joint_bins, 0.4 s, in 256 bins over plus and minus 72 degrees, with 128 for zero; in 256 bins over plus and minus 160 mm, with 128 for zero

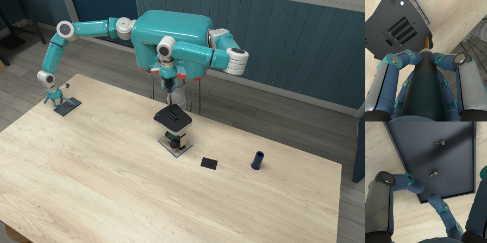R joints 63 85 -108 69 -60 47 154, 376 -648 30, 0 0 -100, 98 20 0, 12, tips 0 -13 112, 96 0 109, 0 13 112, -96 0 108. L joints 97 45 -65 112 -74 96 -21, 366 96 334, 1 0 -100, -34 -94 0, 22, tips 0 17 123, 16 0 123, 0 -19 122, -18 0 122. Torso joints 453. Base. Camera 1212 430 1079, -64 -21 -74, -29 96 -1

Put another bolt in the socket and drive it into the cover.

127 127 128 127 129 127 128 25 128 128 128 128 128 128 128 128 128 128 128 128 122 126 133 129 124 132 129 15 128 128 128 128 128 128 128 128 128 128 128 128 131 128 128 128
